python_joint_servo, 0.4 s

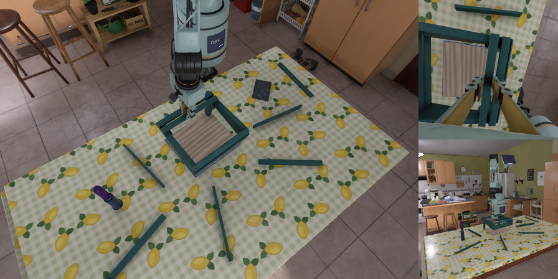R joints 39 42 117 -11 28 -122, 506 -427 198, -15 0 -99, -99 -6 15, 25. Torso joints 232. Base. Camera 1077 -705 1050, -41 28 -87, 57 82 0
arm.servo_j([0.681, 0.729, 2.042, -0.199, 0.497, -2.135])
arm.gripper.move(0.025)
torso.move(0.232)
base.move(0.000, 0.000, 0.000)

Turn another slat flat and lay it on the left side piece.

arm.servo_j([0.683, 0.734, 2.043, -0.207, 0.499, -2.131])
arm.gripper.move(0.000)
